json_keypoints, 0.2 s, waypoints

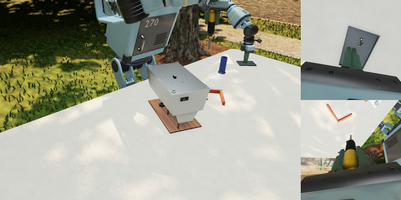R 476 -50 397, -25 44 -86, -87 -49 0, 31. L 349 618 15, 3 4 -100, 78 -62 0, 2. Base. Camera 1072 -947 620, -63 59 -51, 67 74 1
{"right": {"points": [505.5, -102.4, 500.6, 497.8, -37.4, 396.9, 453.4, -62.4, 397.0]}, "left": {"points": [345.4, 613.6, 135.3, 357.9, 611.1, 15.5, 340.4, 625.0, 15.5]}, "base": [0.0, 0.0, 0.000]}

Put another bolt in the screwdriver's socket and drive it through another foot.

{"right": {"points": [505.8, -102.5, 501.2, 484.5, -45.4, 397.3, 467.0, -55.4, 397.4]}, "left": {"points": [344.4, 612.4, 138.3, 356.8, 611.4, 18.5, 340.8, 624.1, 18.5]}, "base": [-0.1, 0.6, 0.000]}
